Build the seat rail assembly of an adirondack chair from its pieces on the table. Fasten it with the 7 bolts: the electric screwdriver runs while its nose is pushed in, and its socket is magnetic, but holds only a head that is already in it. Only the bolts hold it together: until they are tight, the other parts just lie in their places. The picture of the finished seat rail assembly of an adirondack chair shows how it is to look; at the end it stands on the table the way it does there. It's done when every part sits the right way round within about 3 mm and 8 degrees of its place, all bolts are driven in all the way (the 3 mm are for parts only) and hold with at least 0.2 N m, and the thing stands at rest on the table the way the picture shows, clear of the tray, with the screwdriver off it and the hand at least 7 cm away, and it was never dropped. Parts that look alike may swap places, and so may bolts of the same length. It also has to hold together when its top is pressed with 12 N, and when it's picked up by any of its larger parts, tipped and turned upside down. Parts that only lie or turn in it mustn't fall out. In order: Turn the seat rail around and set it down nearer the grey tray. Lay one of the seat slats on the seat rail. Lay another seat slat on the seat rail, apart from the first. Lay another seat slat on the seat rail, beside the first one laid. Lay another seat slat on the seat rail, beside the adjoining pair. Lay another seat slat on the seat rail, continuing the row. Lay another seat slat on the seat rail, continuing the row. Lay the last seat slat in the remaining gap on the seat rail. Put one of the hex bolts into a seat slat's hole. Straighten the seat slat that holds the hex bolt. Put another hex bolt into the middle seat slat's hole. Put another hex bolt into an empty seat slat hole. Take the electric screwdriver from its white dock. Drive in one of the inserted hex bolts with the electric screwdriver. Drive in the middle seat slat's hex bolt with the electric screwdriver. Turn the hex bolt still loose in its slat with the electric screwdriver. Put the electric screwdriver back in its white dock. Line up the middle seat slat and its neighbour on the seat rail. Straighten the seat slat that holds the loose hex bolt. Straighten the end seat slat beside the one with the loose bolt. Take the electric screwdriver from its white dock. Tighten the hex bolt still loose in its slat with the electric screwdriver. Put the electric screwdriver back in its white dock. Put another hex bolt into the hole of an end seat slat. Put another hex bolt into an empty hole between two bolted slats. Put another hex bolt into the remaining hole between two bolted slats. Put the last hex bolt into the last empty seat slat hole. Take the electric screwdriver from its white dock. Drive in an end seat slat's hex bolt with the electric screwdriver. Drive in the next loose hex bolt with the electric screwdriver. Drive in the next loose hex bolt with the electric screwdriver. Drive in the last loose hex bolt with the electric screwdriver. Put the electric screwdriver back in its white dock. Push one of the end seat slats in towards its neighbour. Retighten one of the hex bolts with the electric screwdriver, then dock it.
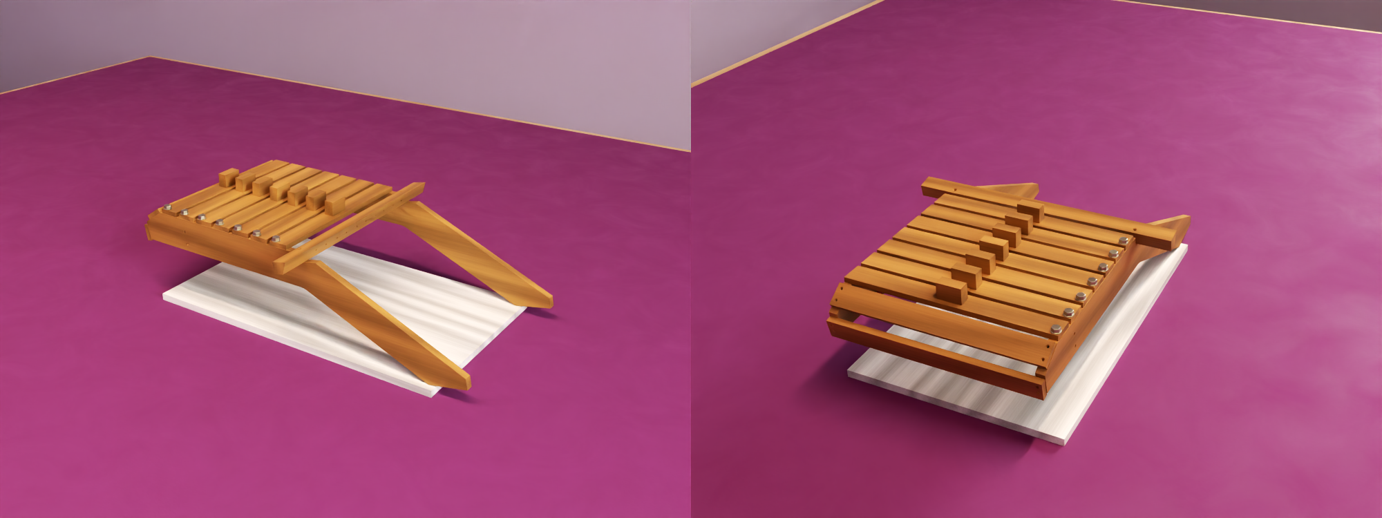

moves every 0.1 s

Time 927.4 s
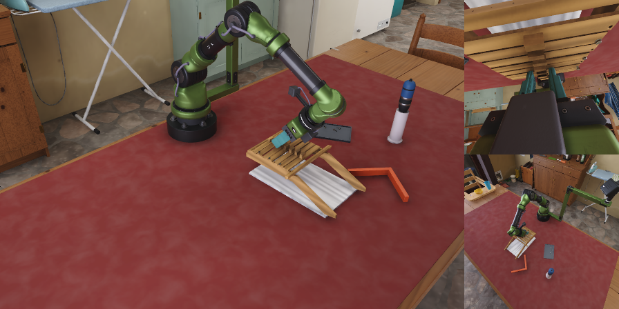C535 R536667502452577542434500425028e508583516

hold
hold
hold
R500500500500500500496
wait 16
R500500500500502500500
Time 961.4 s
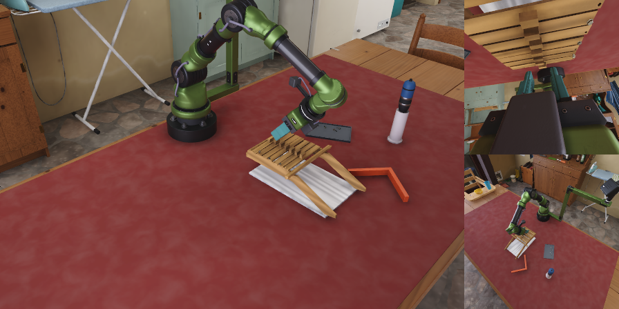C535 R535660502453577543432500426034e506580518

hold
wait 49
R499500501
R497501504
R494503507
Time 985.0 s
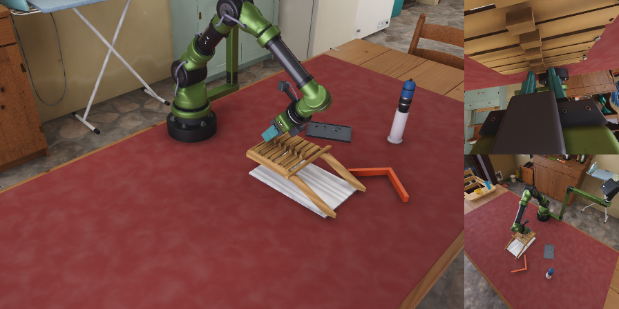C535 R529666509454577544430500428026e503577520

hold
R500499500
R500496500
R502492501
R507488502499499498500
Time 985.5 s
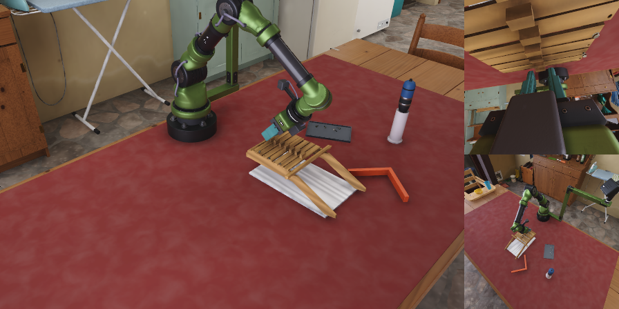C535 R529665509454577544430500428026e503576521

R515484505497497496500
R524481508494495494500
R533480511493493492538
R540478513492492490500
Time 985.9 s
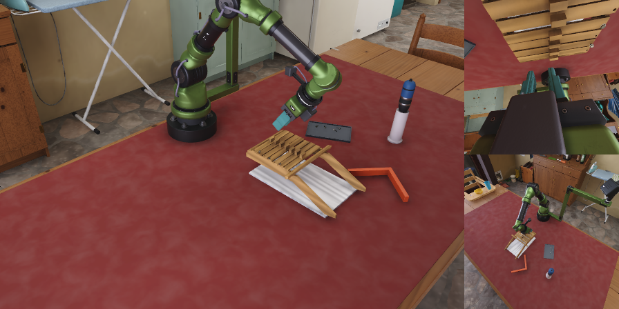C535 R537658512457583537434500425026e503573526

R545478515491491488500
R546478514491491487500
R547479514491491487500
R548481513492491487500
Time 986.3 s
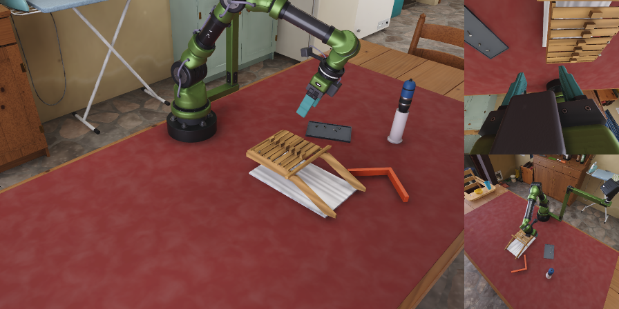C535 R558648518471594518446500416064e505572532

R549483514492491487500
R548484514493491487500
R548483515493491486500
R549483516494490485500
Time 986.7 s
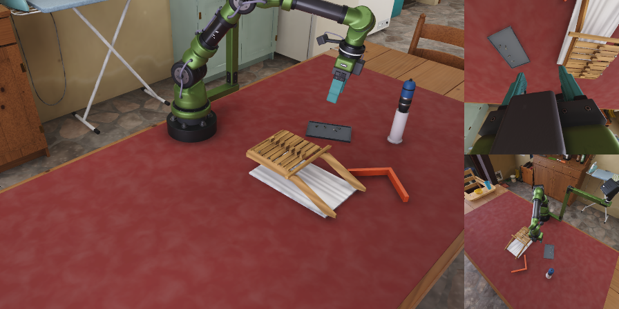C535 R577641523485599506457499410064e511574537

R550484517494490485500
R551486516495491485500
R553490515495491485500
R554493515496491485500
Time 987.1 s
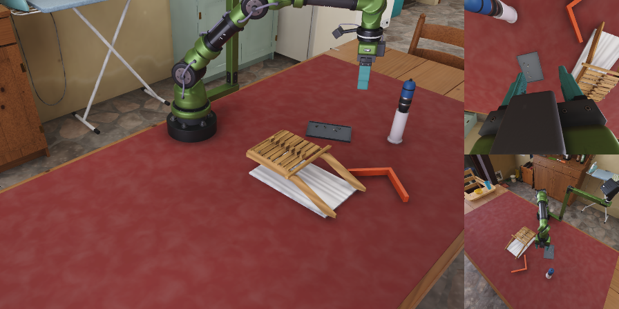C535 R598634531506600498470500405064e518579540

R554498516496491485500
R553504516497491484500
R549510515497491485500
R542513512498492486500
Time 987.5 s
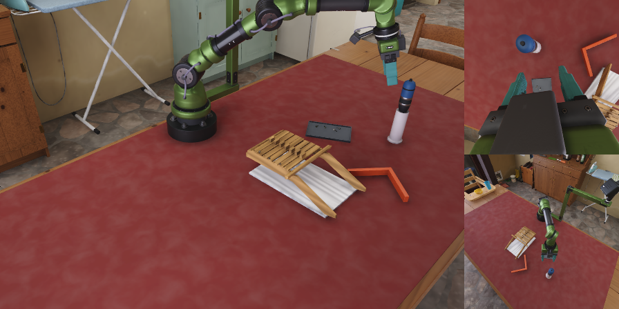C535 R623634538531595494484499401064e528589544

R533514511499493489500
R522511507499496492500
R513507503499498495500
R506503501
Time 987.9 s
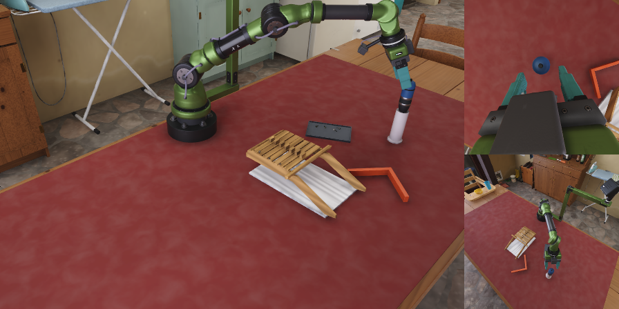C535 R633639542542591495491499400064e532593544

hold
hold
hold
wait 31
R501503499
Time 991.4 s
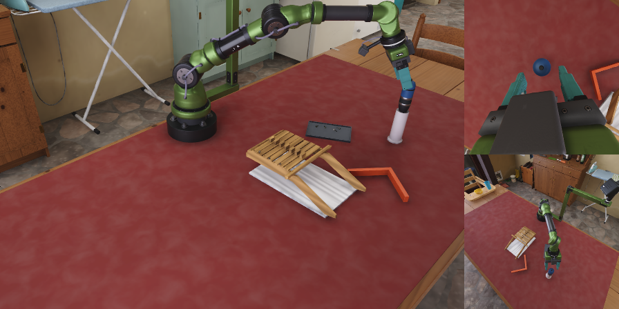C535 R634639542543590495491499400064e532593544

R503509498
R506514497
R508518497
R509520498
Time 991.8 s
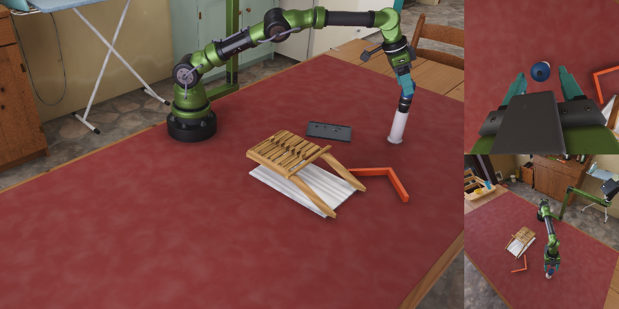C535 R636644541543590495491499400064e534597544

R510520498
R509518498
R506514499
R503508499
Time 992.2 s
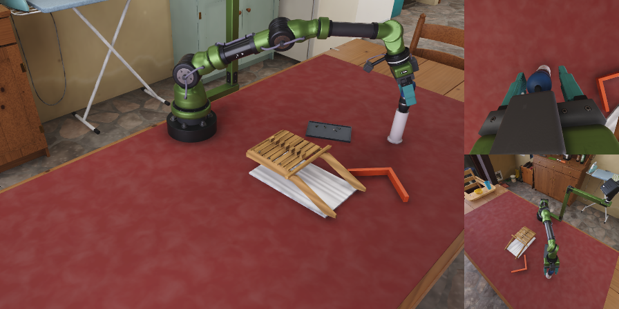C535 R639652540542590495491499400064e537603544

hold
hold
R500500500500499500460
R500500500500499500460
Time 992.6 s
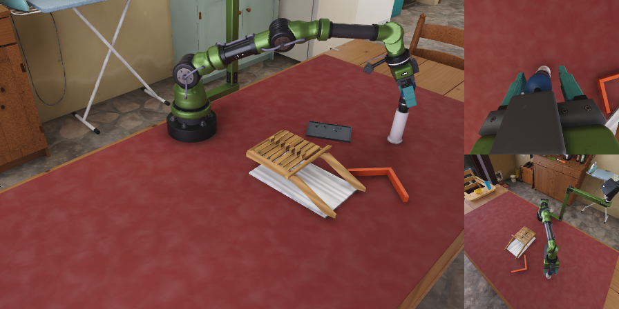C535 R640653540543590496492499400064e537603544

R500500500501500500460
R500500500500501500460
R500500500500500500460
R500500500500500500490
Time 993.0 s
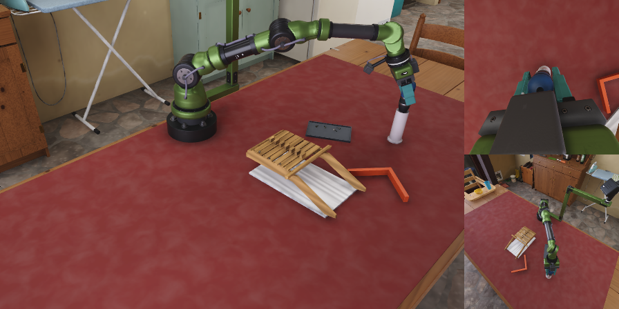C535 R640653540543590496492499400040e538603544

R500500500500500500490
R500500500500500500490
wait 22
R500497500
R500492500
R499484500
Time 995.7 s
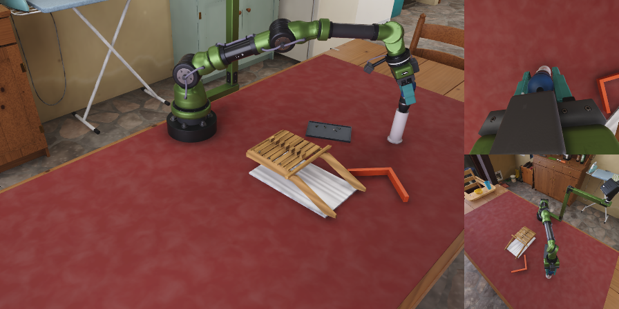C535 R640652540543590496492500400040e538604544

R498476500500500498500
R496470501499500496500
R493466502499500494500e483472493
R490463502500500493500
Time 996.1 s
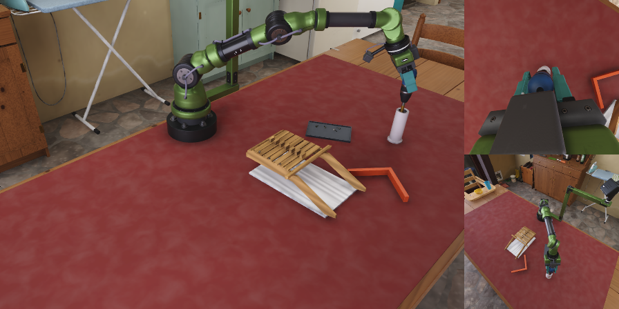C535 R638640540547588495491499400040e533596543

R489462502500500493500
R491465501500500494500
R494470500499500495500
R496478499
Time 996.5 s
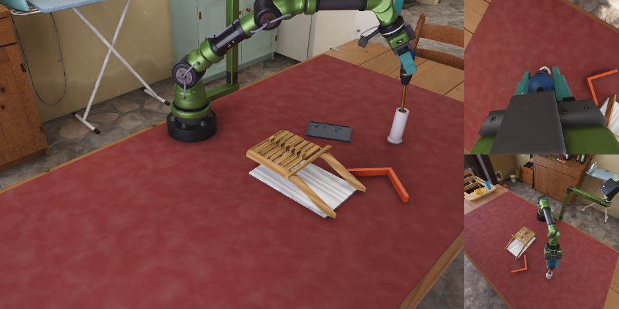C535 R634626541555583495492499400040e525586542

R498486500500500499500
hold
hold
hold
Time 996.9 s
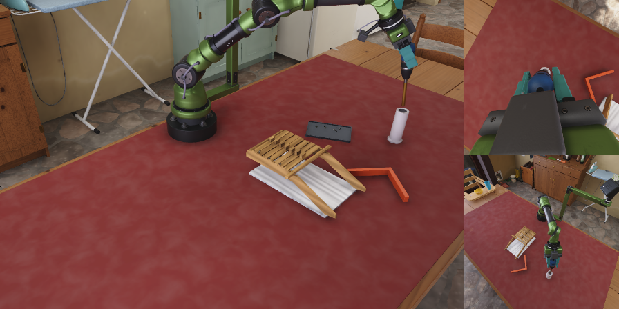C535 R634622541556583495491500400040e525585542

hold
hold
R500499500500500499500
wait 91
R499499499
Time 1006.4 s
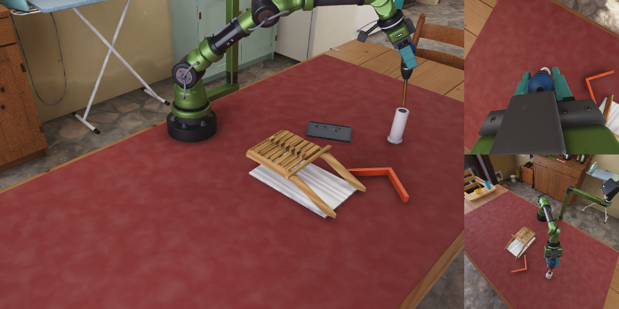C535 R634622541556582495492500400040e524584542

R496497496500501500500
R491495493500502501500
R481493488500504501500
R472493482500506502500
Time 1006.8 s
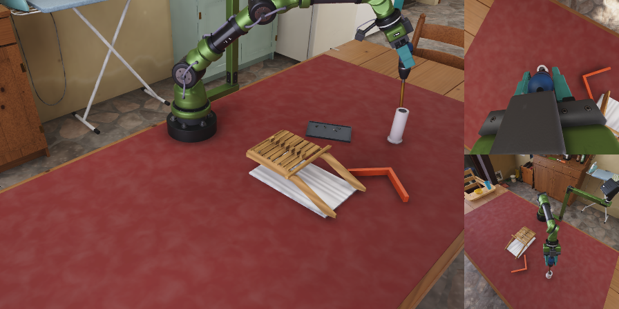C535 R631621539556583494489500401040e521581541

R463491477500507502500
R458491474500508502500
R456492473500509502500
R455494473500509503500
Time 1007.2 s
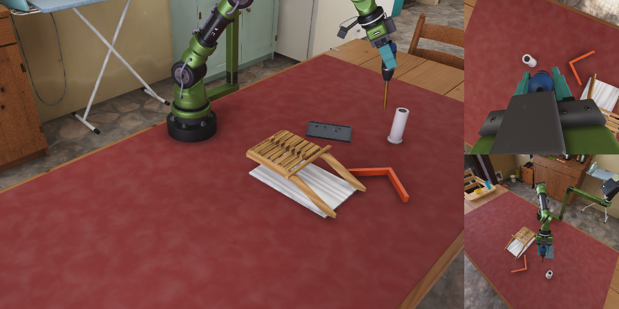C535 R613618527552584487477499403040e505570540

R455496473500509503500
R456497472500509502500
R455497472500509502500
R454497472501509503500
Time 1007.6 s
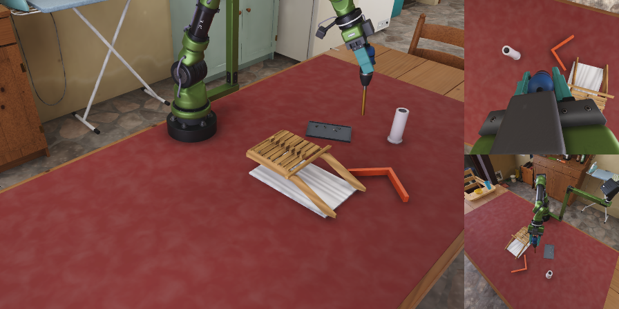C535 R596617517548585481466498406040e490563543

R453499473501509503500
R453502474500509503500
R453504474500509502500
R454504473501509502500
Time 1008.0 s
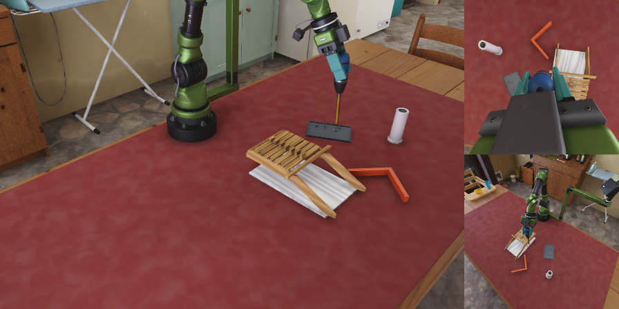C535 R574617504542587475452498412040e479560549

R455505473501508502500
R456507472501508503500
R456507471501509503500
R455507472501509502500
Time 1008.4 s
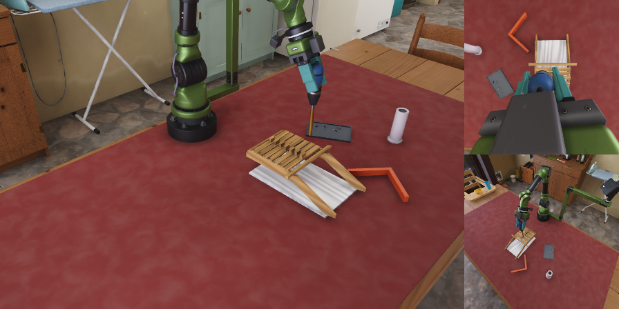C535 R554620493535589472442497419040e472559554

R456509474500509502500
R458512476500508502500
R464513482501507502500
R472513487501506501500
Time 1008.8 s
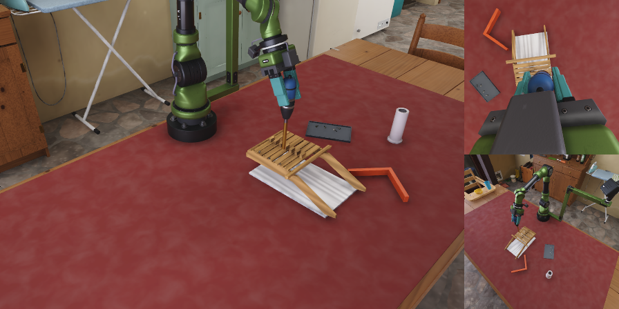C535 R537625483530590469433497426040e469559557

R482511493500504501500
R489509498
R494506501
R497503501
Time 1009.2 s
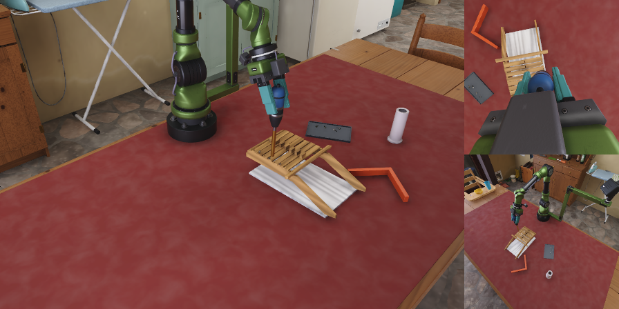C535 R531630481528590468430496428040e468559558

hold
hold
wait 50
R499500501
hold
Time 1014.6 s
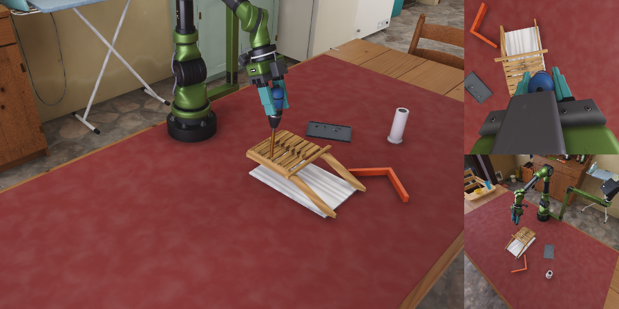C535 R531630482528591468430496428040e468559558

R498502502
R497503503
R497503503
R498501502501500500500
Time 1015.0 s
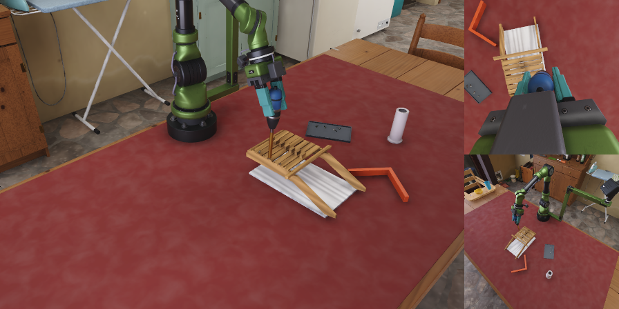C535 R530632482528591468430496428040e467559559

R499500501
hold
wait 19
R501499501
hold
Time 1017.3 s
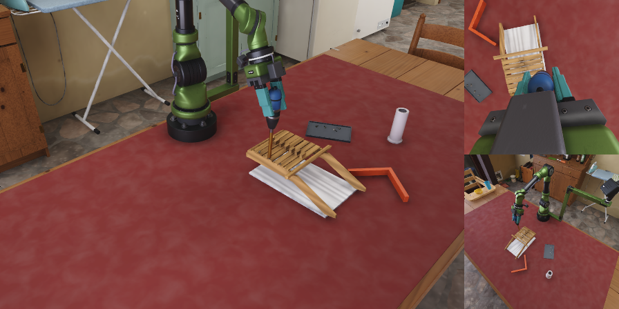C535 R529632483528591469430497428040e467559559

R500499500
hold
hold
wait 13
R501500500
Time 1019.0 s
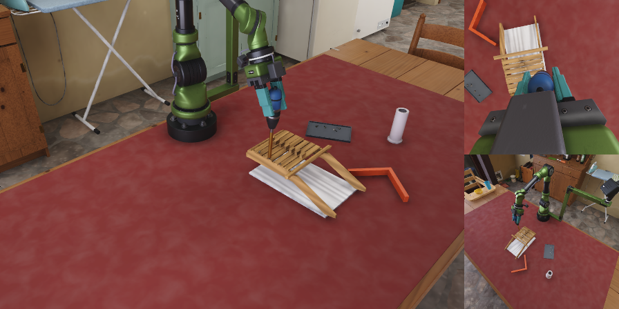C535 R530632483528591469430497428040e467559559

hold
R500501500
hold
R499500499
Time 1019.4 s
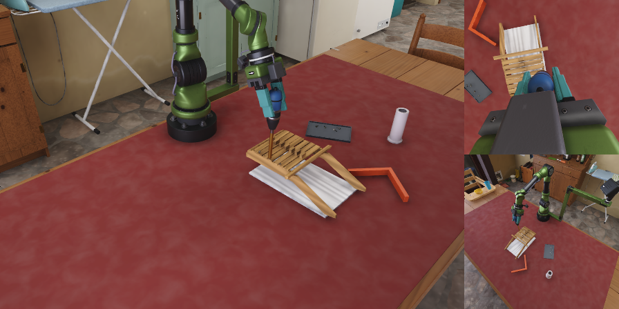C535 R530632483528591469430497428040e467559559

hold
hold
hold
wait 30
R499501500
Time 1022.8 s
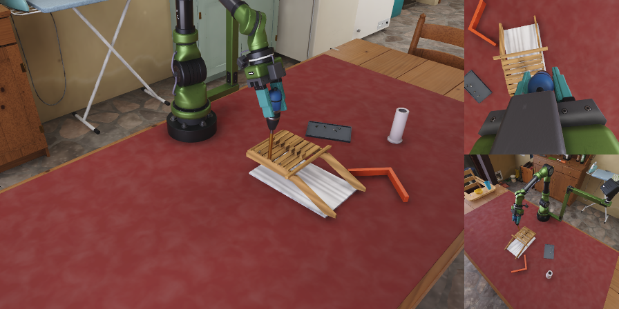C535 R530632482528591469430497428040e467559559

R499502501
R499503501
R499504501500500500500
hold
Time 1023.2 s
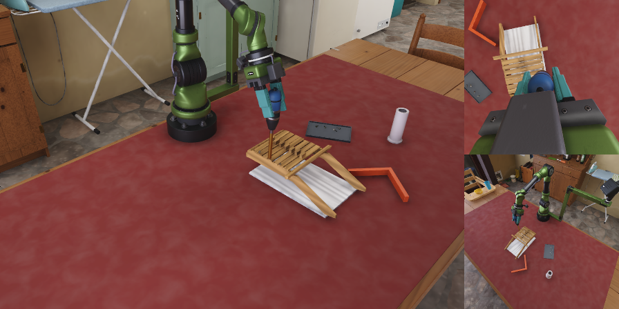C535 R529633483529590468430497428040e467559559

R500503500
R500504500
hold
hold
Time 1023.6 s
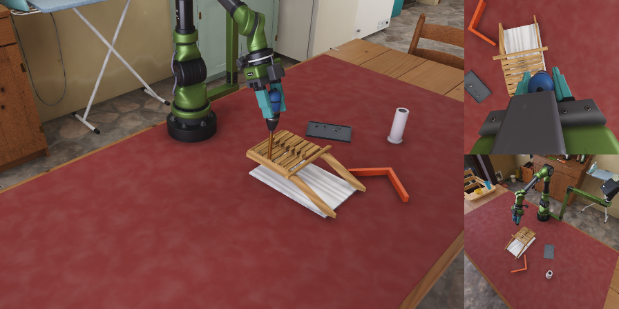C535 R529633482528591469430497428040e467559559

hold
hold
R500502500
hold
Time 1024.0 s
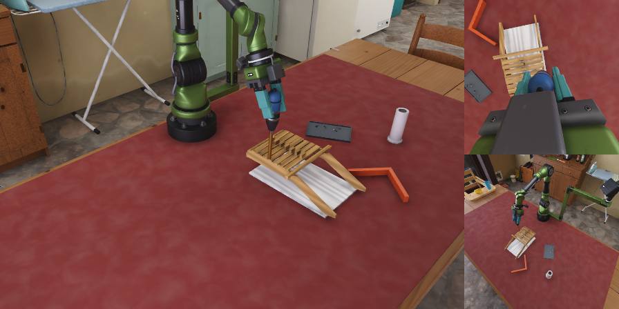C535 R529633483529591469430497428040e467559559

hold
R500503500
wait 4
R500503500
hold
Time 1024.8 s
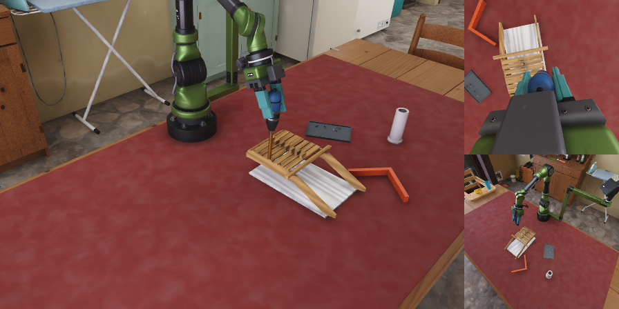C535 R529633483528591469430497428040e467559559

R500504500
hold
R499502500
R500499500
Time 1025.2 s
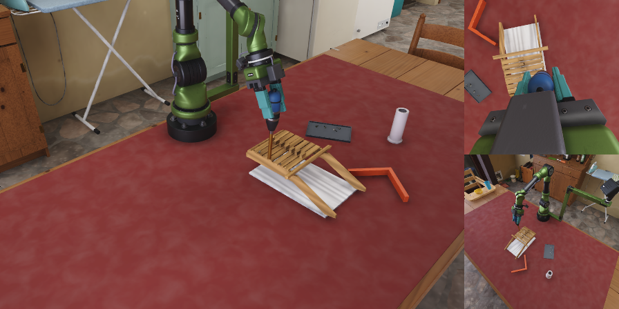C535 R529633483529591469430497428040e467559559

R500499500
R500500500
R500500500
hold
